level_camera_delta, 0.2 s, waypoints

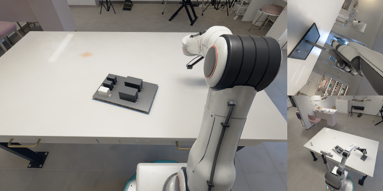R 484 447 522, 69 31 -65, 68 3 74, 0, tips 93 135 113, 30 46 97, 8 45 81, -16 45 74, -41 59 63. Base. Head 0 50. Camera 592, 0 77 64, 100 0 0

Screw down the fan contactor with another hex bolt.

R501500501501499500500t499500501i500500496m500503500r500502497l500500500
